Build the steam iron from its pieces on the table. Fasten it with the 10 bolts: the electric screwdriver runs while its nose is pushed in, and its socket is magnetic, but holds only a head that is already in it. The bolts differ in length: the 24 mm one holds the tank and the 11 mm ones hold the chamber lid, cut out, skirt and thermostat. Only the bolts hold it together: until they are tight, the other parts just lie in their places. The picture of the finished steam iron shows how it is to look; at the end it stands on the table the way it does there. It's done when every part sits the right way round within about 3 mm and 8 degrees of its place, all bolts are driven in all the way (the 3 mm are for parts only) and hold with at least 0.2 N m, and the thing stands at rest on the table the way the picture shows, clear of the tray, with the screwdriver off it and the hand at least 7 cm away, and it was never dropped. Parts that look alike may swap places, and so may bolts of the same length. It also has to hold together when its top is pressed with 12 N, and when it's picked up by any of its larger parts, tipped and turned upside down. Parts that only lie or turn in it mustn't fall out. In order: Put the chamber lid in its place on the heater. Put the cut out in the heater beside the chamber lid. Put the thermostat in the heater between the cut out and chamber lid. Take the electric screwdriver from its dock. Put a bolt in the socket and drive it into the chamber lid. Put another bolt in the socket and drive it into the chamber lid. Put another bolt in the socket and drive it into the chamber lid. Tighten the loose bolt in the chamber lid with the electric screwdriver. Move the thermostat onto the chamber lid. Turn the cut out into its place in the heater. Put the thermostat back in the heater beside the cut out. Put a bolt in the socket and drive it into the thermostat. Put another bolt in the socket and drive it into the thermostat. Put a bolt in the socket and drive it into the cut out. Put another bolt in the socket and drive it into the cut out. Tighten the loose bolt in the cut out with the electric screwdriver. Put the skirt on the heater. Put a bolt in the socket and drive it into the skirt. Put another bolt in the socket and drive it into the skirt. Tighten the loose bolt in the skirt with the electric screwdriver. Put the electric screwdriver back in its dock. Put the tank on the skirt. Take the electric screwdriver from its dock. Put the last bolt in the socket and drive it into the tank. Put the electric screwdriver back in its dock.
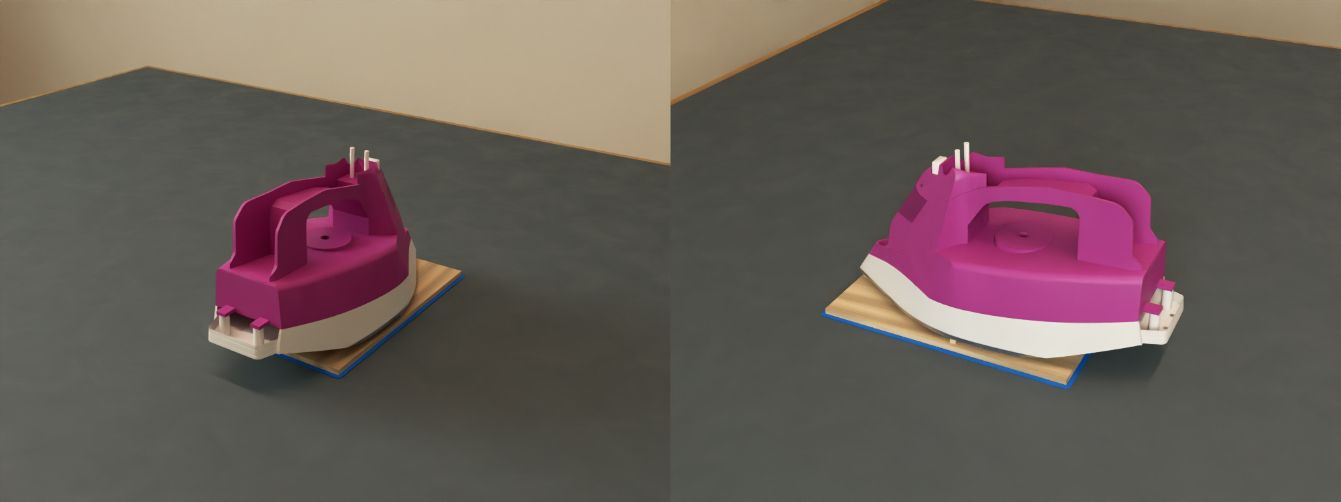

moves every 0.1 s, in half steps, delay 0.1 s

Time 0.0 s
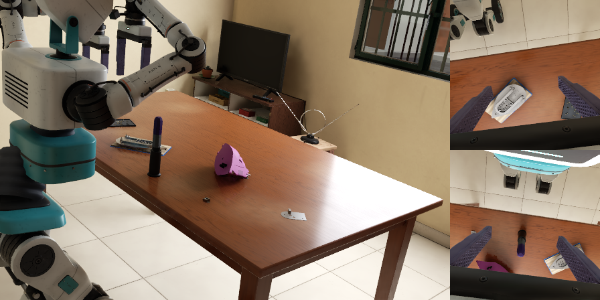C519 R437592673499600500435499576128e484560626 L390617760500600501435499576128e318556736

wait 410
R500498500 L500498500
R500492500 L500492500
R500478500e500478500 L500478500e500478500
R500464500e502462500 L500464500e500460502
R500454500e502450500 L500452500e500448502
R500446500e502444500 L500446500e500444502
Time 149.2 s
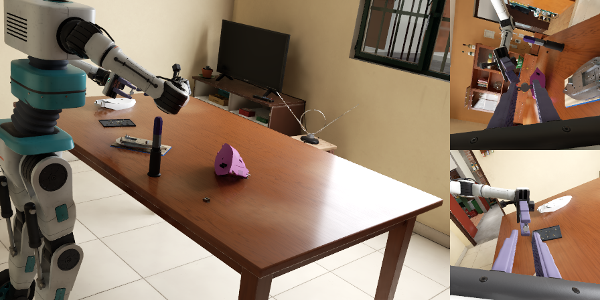C519 R433625774438526574575548545028e471599651 L423632787562501421469592476031e314599820

L520488478467500491500e526566456
L513494485480500494500e517546465
L507496493492500499500
L502498496498500500500
hold
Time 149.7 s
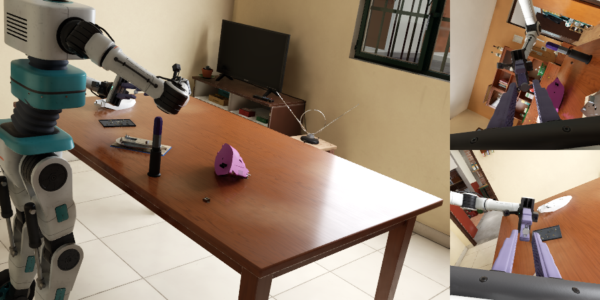C519 R433625774438526574575548545028e471599651 L427629783561480423473586457031e320614810

hold
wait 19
R495502506
R486508517
R478512526500502500500
R473514532
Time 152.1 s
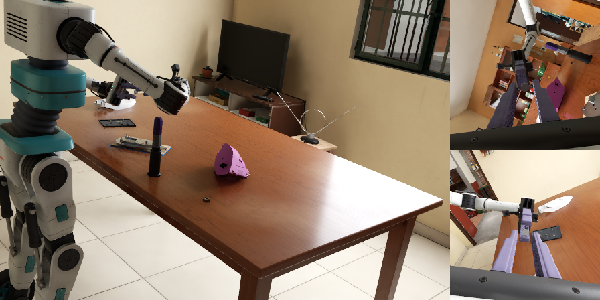C519 R432626775438526574575548546028e471600652 L428630783561480423474586457031e320614810

R474514528498500500503
R480510520
R489506513
R497502506500502500496
R500500502
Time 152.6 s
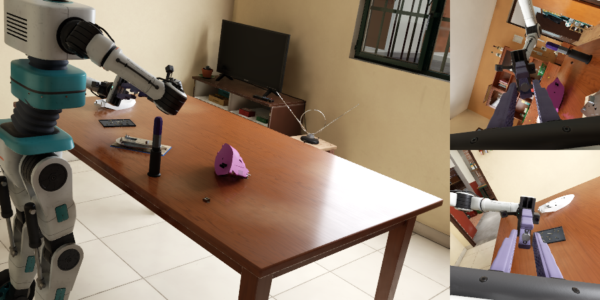C519 R426629782438527574575549545031e470602659 L427630783561480423474586457031e320614810

hold
R500500500500500500478
hold
hold
hold
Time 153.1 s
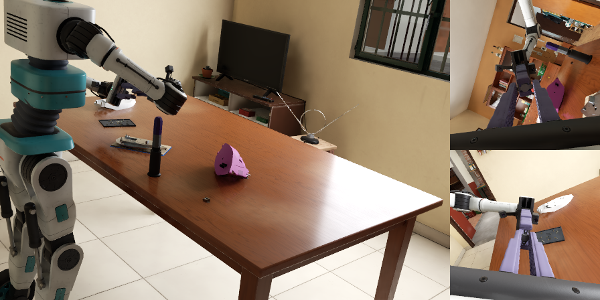C519 R426629782439527575576549544015e470602659 L427629783561480423474586457031e320614810

R498500500500498500493
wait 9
L500500500500500500508
hold
L500500500500500500515
L500500500500500500512
hold
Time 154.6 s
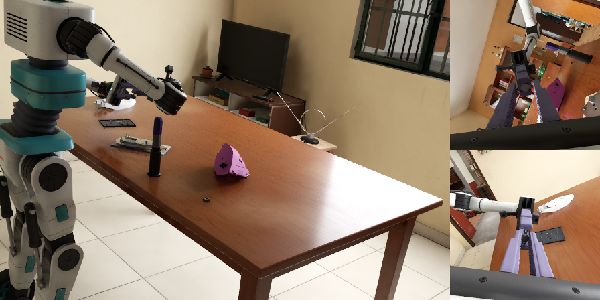C519 R426629782438527574575549545015e470602659 L427630783561480423474586457044e320614810

L500500500
R502500500 L500500502
L493502507e498504496
L485504517e495510492
L473510534e491512489
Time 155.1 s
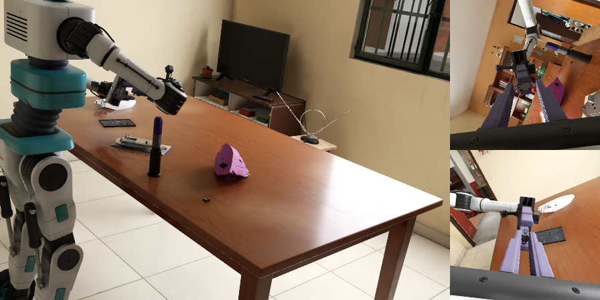C519 R426629782438527574575549545015e470602659 L426630784561480423474586457043e320615810

L462512545e493512489
L464512541e495512490
L473508532e499510490
L486506517
L495502506
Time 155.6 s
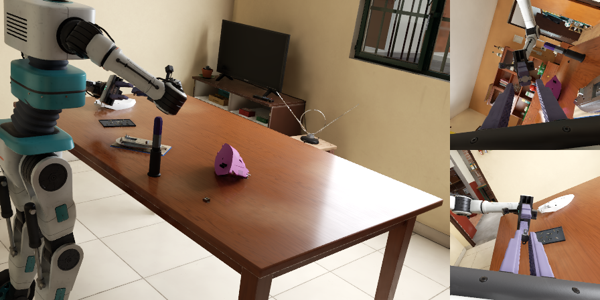C519 R426629782439527574575548545015e470602659 L418632794561480424474586457043e318618807

hold
hold
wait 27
R500500500503500492500 L498500504506502505500
R500500500503498484500 L493502507513504509500e491490509
R498502500504496472500 L489504513523506516500
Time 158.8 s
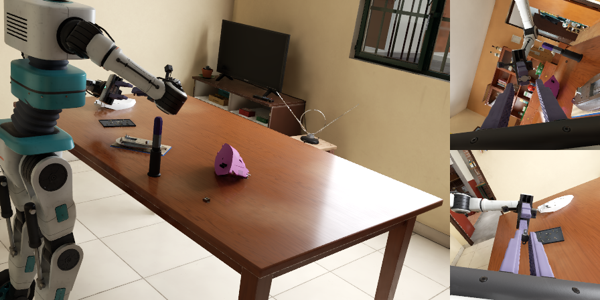C519 R426629782440529574577545545015e470601659 L418633794561484422472587459043e318617807

R496504500505494462500 L485506517532508525500e479466528
R496506500506494454500 L478506524542512530500
R496510500504496450500 L472506528547514534500
R496512500500500454500 L469506531553514537500
R496512498497504462500 L467506533555514537500
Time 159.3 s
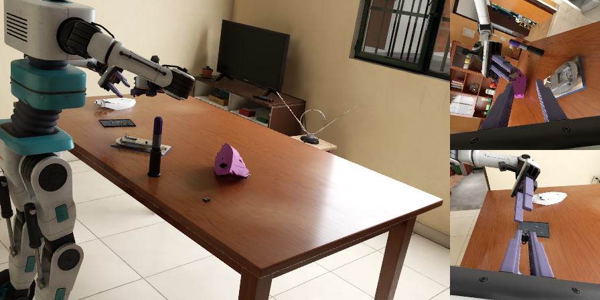C519 R425631782451547574586511550015e476590661 L412635800551528419447584495043e313606816

R496516496494508471500 L467502537555514537500
R499522494490512477500e502482520 L466498539553512535500
R499530492482518480500 L468490539548508528500
R497536492475528482500 L473484538538504521500
R497546488467536485500 L481480532527500512500
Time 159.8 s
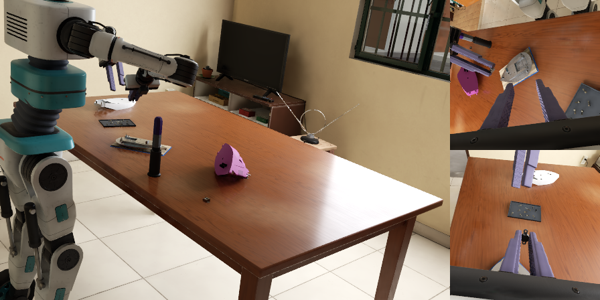C519 R423637780473565571591494540015e478581668 L403634811528575441426557537043e313590824

R495552484461542491500 L490476525516496505500
R494556479456542496500 L497478516506494499500
R494558477454540498500e471504586 L501482508498494496500
R490560475450538502500 L504490504496496496500
R486562471446538503500
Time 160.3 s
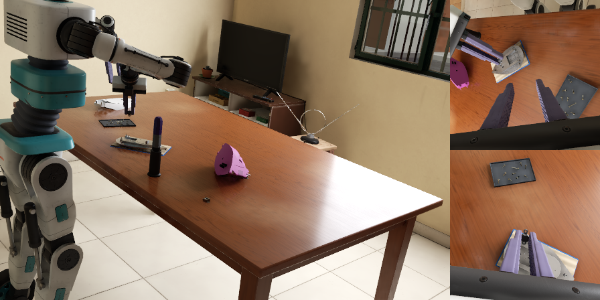C519 R421651776499589545600498506015e472586686 L401628816529581449423551539043e312585825

R484562471445534505500
R486558473451530506500
R490548481463520505500
R495536488478512502500
R499526494490506501500
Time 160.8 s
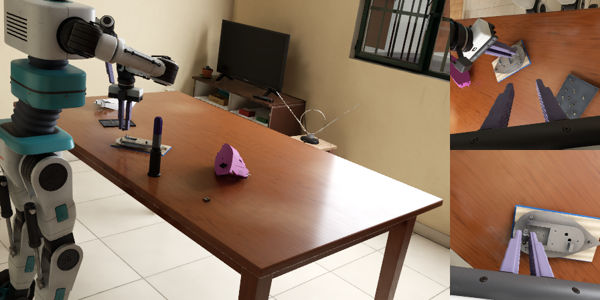C519 R418666770501600503598499479015e460590705 L402628816529581449424552538043e311585825

R500516498496502500500
R500508502
hold
hold
hold
hold
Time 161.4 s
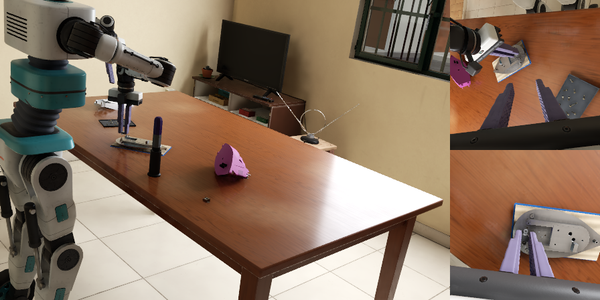C519 R418669770501600500597499478015e458592707 L402628816529581449424552538043e311585825

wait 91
R502504498
R504510498502500500500
R506518499
R504522498502498500500
R502522498
